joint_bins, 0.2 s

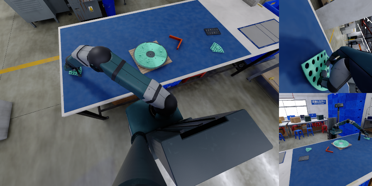R joints -44 59 68 8 -44, 620 514 9, 48 -12 -87, 23 97 -1, 5, tips 18 33 106, 18 61 107, 7 45 63. Torso joints 510. Base. Camera -7 155 676, 34 -12 -93, -33 -95 0

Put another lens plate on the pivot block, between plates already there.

128 125 129 130 128 0 128 128 128 128 128 128 128 128 128 128 128 128 128
